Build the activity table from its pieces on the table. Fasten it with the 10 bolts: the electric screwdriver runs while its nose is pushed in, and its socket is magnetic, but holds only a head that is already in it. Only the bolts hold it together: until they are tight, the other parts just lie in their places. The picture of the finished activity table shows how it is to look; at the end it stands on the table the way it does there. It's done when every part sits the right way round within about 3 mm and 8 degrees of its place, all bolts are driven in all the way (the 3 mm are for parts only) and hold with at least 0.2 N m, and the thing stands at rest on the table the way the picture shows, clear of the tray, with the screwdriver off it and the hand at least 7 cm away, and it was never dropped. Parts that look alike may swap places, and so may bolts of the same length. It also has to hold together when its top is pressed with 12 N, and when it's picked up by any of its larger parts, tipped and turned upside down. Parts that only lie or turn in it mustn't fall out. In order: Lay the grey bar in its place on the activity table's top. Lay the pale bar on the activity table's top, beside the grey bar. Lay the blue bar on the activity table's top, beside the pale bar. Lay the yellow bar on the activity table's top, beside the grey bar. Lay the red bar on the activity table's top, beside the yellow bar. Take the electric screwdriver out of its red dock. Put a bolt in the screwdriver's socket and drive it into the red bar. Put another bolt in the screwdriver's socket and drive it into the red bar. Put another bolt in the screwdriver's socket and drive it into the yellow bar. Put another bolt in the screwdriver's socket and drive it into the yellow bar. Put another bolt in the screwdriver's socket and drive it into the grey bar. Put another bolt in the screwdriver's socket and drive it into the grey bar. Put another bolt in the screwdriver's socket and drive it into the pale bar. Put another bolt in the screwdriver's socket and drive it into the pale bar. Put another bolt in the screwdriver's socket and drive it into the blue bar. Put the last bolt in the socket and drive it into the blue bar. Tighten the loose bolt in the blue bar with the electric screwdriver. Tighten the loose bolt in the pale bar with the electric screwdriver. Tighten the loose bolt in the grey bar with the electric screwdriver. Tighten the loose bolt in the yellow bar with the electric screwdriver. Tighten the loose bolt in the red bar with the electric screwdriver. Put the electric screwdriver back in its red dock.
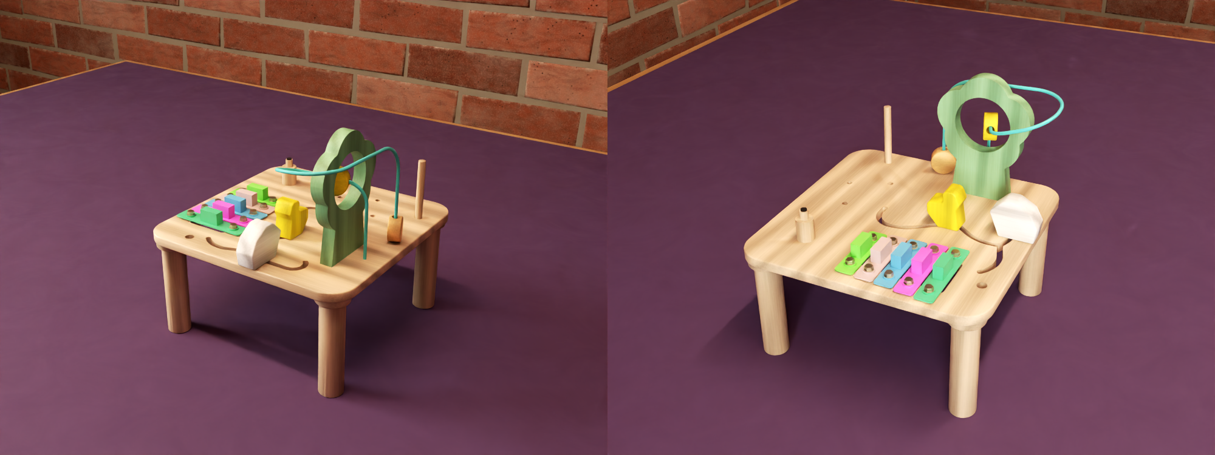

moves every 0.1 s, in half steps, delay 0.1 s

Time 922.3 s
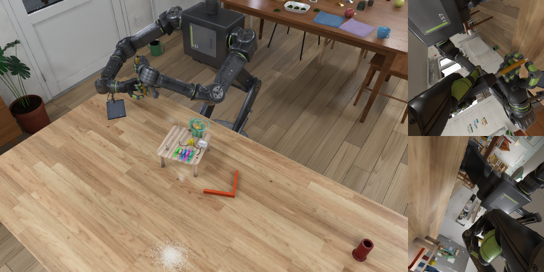C545 R422743561578511438562499578002t518534606i518560608m506543573r490541565l478540558e389723641 L410708566413530541456493411000t565404579i521470572m505472561r489473555l473466564e506720534

R478508518501500502500t500501499i500499499 L518498451503488496500
R482510509506498508500t500502499i500498499m500500498r500500499l501499500 L525502429502484495500e536496475
R485512501510498515500r500501498l500500498e495480487 L532502417502480495500
R482514500515498521500m500500497r500500497 L536500412504480494500
R474516502520496526500t500500501i500500501m500500501r500500501l500500501 L536496412504480494500
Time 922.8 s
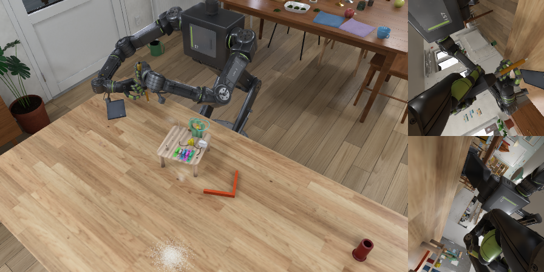C545 R417746564578517439562499579000t518535606i518558607m506543572r490540565l479539558e388721641 L415709551410532531467496406000t565404579i521470572m505472561r489473555l473466564e513720529

R472522503522496529500m500500502 L535502410503478492500
R474520502522496529500i500501500 L533502411504478494500
R475520504522496529500 L533502411504478494500
R475520504523496531500m500501501 L533502411504478494500
R474520502523496531500 L533502411504480494500e526482485
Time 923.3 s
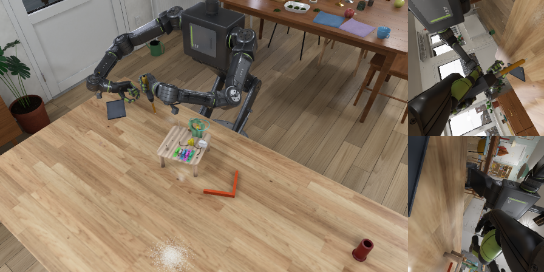C545 R409753565572547448559499581000t518535607i518559608m506543574r490540566l478539559e388715636 L423710526408536514485501401000t565404579i521470572m505472561r489473555l473466564e523719525

R474520502520496530500 L535502410504480494500
R474520502520496530500 L537500414504480495500
R473520500521496532500 L539498413504478495500
R476522501521496532500 L538502411504478495500
R476522501520496530500 L537500409504480495500
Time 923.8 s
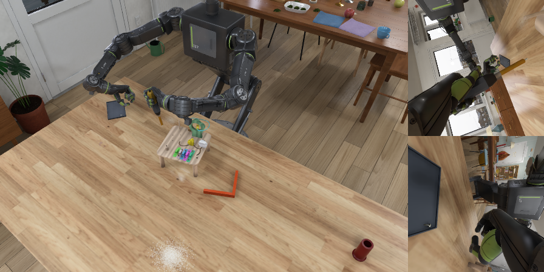C545 R400761566556574463556499583001t518535607i518559608m506544574r490540566l478539559e389710628 L433711501408540498505506400000t565404579i521470572m505472561r489473555l473466564e530715521

R473524500520496530500 L538498411504480495500
R473524500518496531500 L539498413504480495500
R477524503518496531500 L541502414504480495500
R477524503518496531500 L539510417504480495500
R475526504519496533500 L533526432504480495500
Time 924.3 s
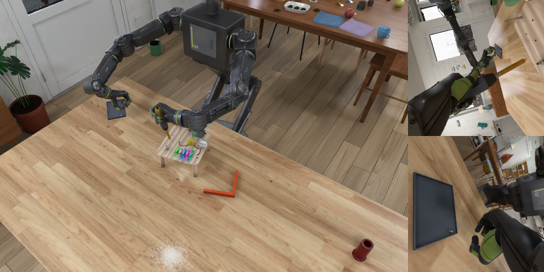C545 R392768566533592480553499585001t518535607i518559608m506544574r490540566l478539559e394707619 L443712476411543484523510403000t565404579i521470572m505472561r489473555l473466564e529706519

R477526503518496531500 L523538452504480495500
R484526504517496529500 L514542475504484495500
R492524502514496527500 L506532495503490496500
R499520503511498521500 L504516503
R503514501507498514500
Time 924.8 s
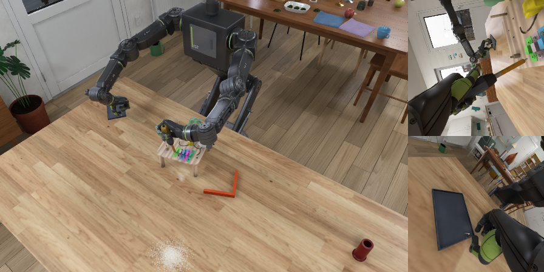C545 R386776566507600497550499587001t518535607i518559608m506544574r490540566l478539559e401708610 L448722463415546473537514408000t565404579i521470572m505472561r489473555l473466564e526702520

hold
R502500504501500502500
hold
hold
hold
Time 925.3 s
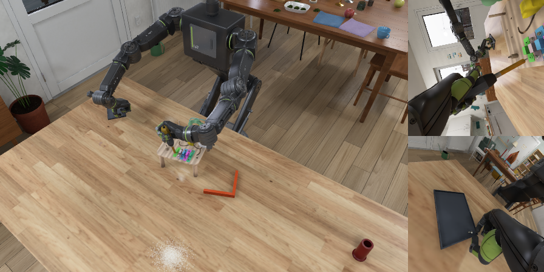C545 R386779566500600500550499587001t518535607i518559608m506544574r490540566l478539559e404709607 L448723463416546472538514408000t565404579i521470572m505472561r489473555l473466564e527703520

hold
hold
hold
hold
hold
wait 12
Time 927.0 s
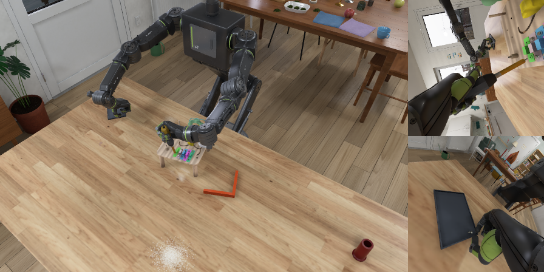C545 R386779566500600500550499587001t518535607i518559608m506544574r490540566l478539559e404709607 L448723463416546472538514408000t565404579i521470572m505472561r489473555l473466564e527703520

hold
hold
L501500511
L498506514
L499508512
L500506509
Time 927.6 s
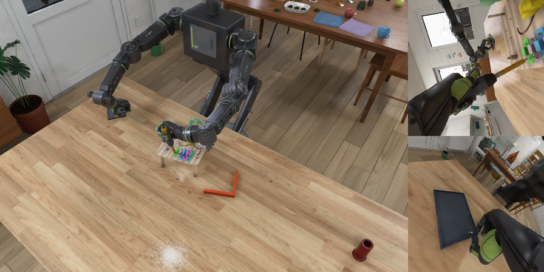C545 R386779566500600500550499587001t518535607i518559608m506544574r490540566l478539559e404709607 L448724464416546472538513408000t565404579i521470572m505472561r489473555l473466564e528706520

L499504507
L500502504
L500500504
hold
hold
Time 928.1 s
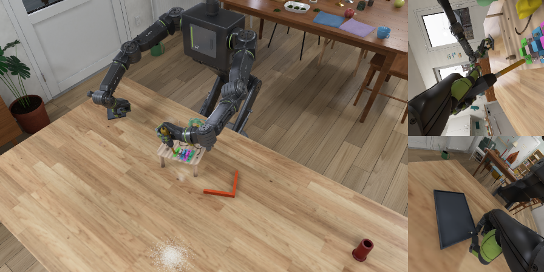C545 R386779566500600500550499587001t518535607i518559608m506544574r490540566l478539559e404709607 L448725464416546472538514408000t565404579i521470572m505472561r489473555l473466564e527706520

L500500504
hold
L500500504
hold
hold
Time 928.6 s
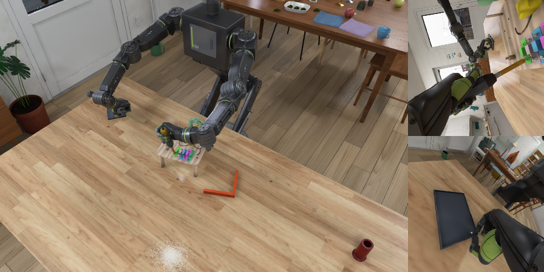C545 R386779566500600500550499587001t518535607i518559608m506544574r490540566l478539559e404709607 L448726463416547472538514408000t565404579i521470572m505472561r489473555l473466564e526705520

L504498512492498502500e535528498
L507492523483498506500
L513486529478500509500
L515486529478500509500
L514486531478500509500
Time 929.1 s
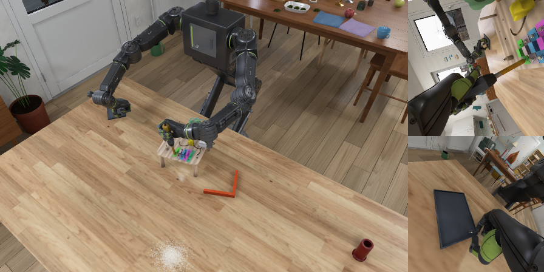C545 R386779566500600500549499587001t518535607i518559608m506544574r490540566l478539559e404709607 L449724467415540466538504408000t565404579i521470572m505472561r489473555l473466564e537713520

L514488531476502510500
L510492524481502507500
L505494513
hold
hold
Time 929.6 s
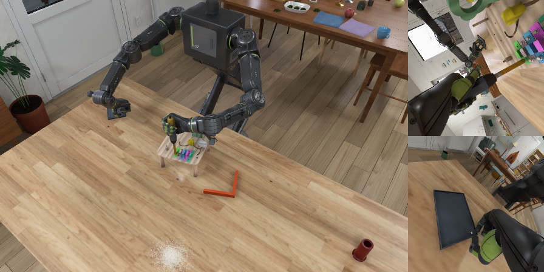C545 R386778566500600500550499587001t518535607i518559608m506544574r490540566l478539559e404709607 L451723472413530462538492408000t565404579i521470572m505472561r489473555l473466564e548721522

hold
hold
L502496504500500500500
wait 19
L499496503
L497496504500500500500
L496498505
L499498503
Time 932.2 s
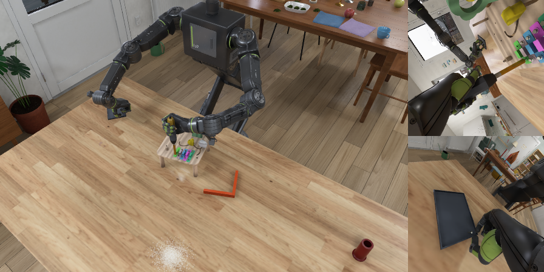C545 R386779566500600500550499587001t518535607i518559608m506544574r490540566l478539559e404709607 L451723472412529462538493408000t565404579i521470572m505472561r489473555l473466564e548721522

L503498501500500500500
L502500504
L499500507
L497498504
L498498501
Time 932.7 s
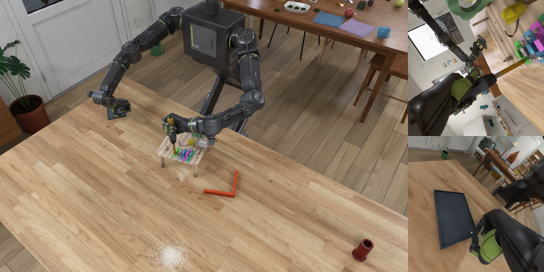C545 R386778566500600500550499587001t518535607i518559608m506544574r490540566l478539559e404709607 L451723472412529462538493408000t565404579i521470572m505472561r489473555l473466564e548721522

L502498504
L505498504
L502500504
L499502503
hold
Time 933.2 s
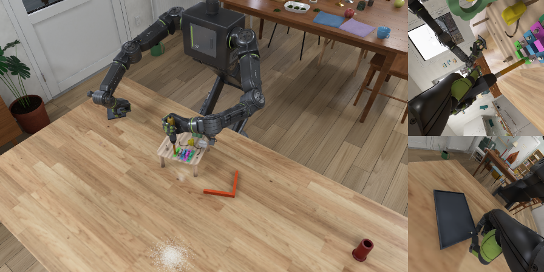C545 R386778566500600500550499587001t518535607i518559608m506544574r490540566l478539559e404709607 L451723472412529462538493408000t565404579i521470572m505472561r489473555l473466564e548721522

hold
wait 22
L500500500
L502498499
L501498502
L499498507
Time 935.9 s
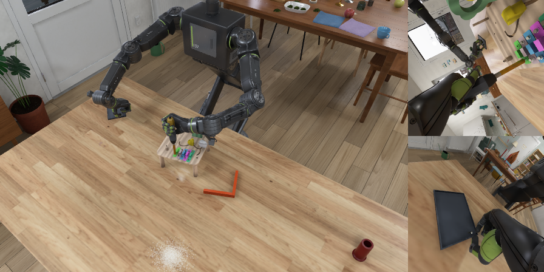C545 R386779566500600500550499587001t518535607i518559608m506544574r490540566l478539559e405709607 L451723472412530462538493408000t565404579i521470572m505472561r489473555l473466564e547721522

L498498505
L498498501
L501498502
L505498504
L502498504
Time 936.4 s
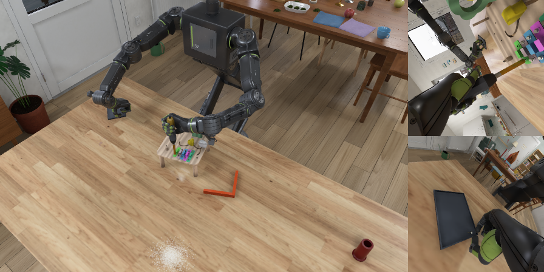C545 R386779566500600500550499587001t518535607i518559608m506544574r490540566l478539559e405709607 L451723472412530462538493408000t565404579i521470572m505472561r489473555l473466564e547721522

L497498504
L497500504
L501500502
hold
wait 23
L502498499
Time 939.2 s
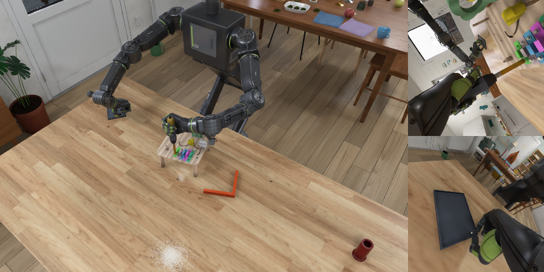C545 R386778566500600500550499587001t518535607i518559608m506544574r490540566l478539559e405709607 L451723472412530462538493408000t565404579i521470572m505472561r489473555l473466564e547721522

hold
L502498504
L501498506
L499500503
L498500501
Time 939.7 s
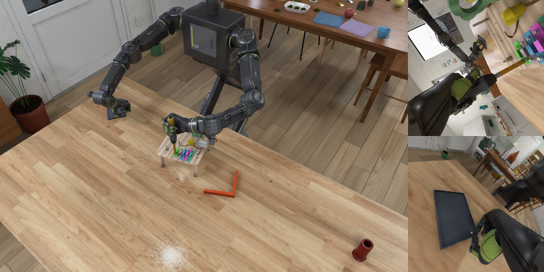C545 R386779566500600500550499587001t518535607i518559608m506544574r490540566l478539559e405709607 L451723472412529462538493408000t565404579i521470572m505472561r489473555l473466564e548721522

L501498502
hold
L499498503
hold
L499500503
L501502502
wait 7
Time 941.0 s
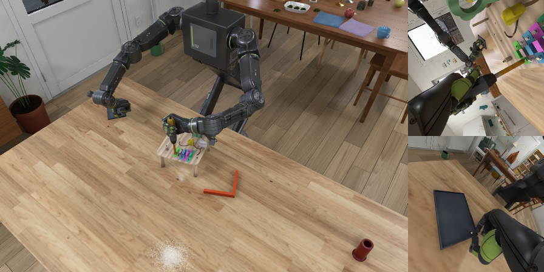C545 R386778566500600500550499587001t518535607i518559608m506544574r490540566l478539559e405709607 L451723472412530462538493408000t565404579i521470572m505472561r489473555l473466564e547721522

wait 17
L500498500
L499496498
L501496502
L504496507
L499496507
L496496505
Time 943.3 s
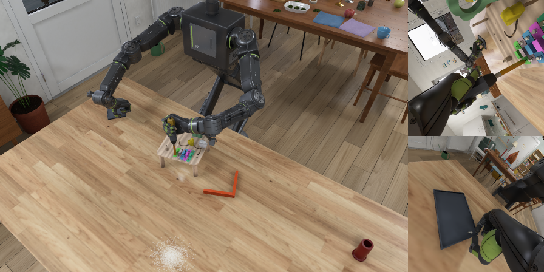C545 R386779566500600500550499587001t518535607i518559608m506544574r490540566l478539559e405709607 L451723472412529462538493408000t565404579i521470572m505472561r489473555l473466564e548721522

L496496502
L500496500
L499496503
L499496507
L498496505
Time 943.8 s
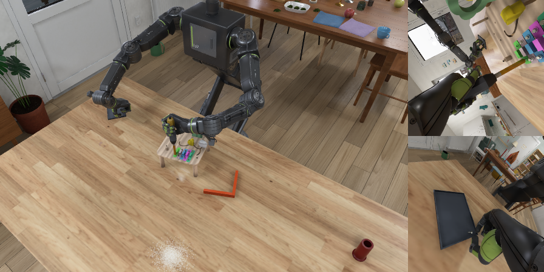C545 R386778566500600500550499587001t518535607i518559608m506544574r490540566l478539559e404709607 L451723472412529462538493408000t565404579i521470572m505472561r489473555l473466564e547721522

L499498503
hold
L499498503
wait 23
L499500503
L499502503e502498499
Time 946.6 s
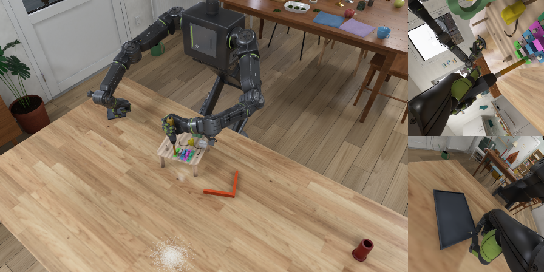C545 R386778566500600500550499587001t518535607i518559608m506544574r490540566l478539559e404709607 L451723472412530462538493408000t565404579i521470572m505472561r489473555l473466564e547721522

L499506503
L498508501
L498510501
L501510502
hold
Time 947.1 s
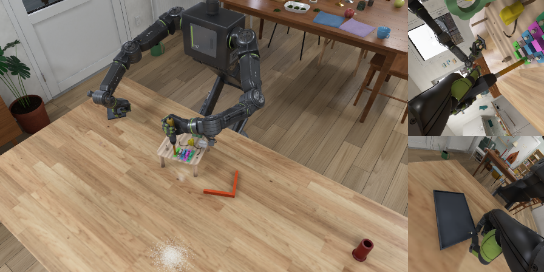C545 R386778566500600500550500587001t518535607i518559608m506544574r490540566l478539559e404709607 L451724472412530462538493408000t565404579i521470572m505472561r488473555l473466564e547721522

hold
hold
L499504503
hold
hold
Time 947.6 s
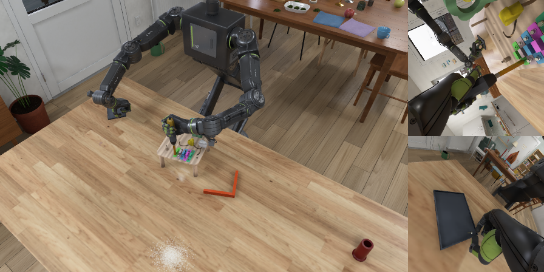C545 R386778566500600500550500587001t518535607i518559608m506544574r490540566l478539559e404709607 L451724472412530462538493408000t565404579i521470572m505472561r488473555l473466564e547721522

L501504502
hold
hold
hold
hold
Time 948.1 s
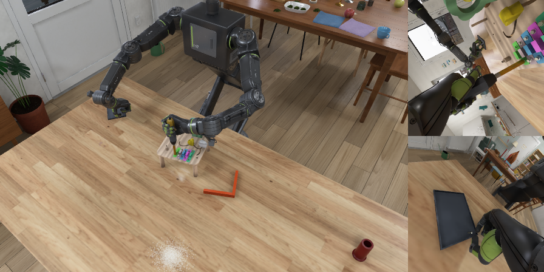C545 R386778566500600500550499587001t518535607i518559608m506544574r490540566l478539559e404709607 L451724472412530462538493408000t565404579i521470572m505472561r488473555l473466564e547721522

hold
hold
hold
hold
hold
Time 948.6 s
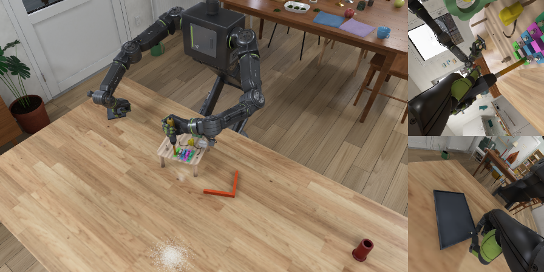C545 R386778566500600500550500587001t518535607i518559608m506544574r490540566l478539559e404709607 L451724472412530462538493408000t565404579i521470572m505472561r488473555l473466564e547721522

hold
hold
hold
hold
Rt500498500i500501500
